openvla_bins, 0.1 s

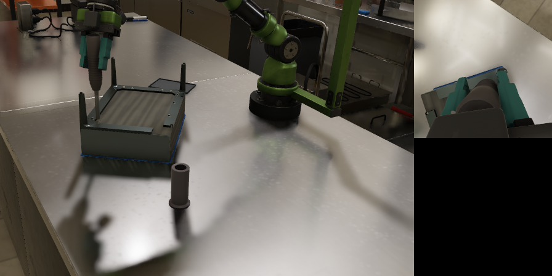R -270 -177 1127, -13 99 2, -97 -13 19, 37. Camera 604, 5 -89 -44

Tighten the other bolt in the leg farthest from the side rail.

128 129 129 128 128 128 71
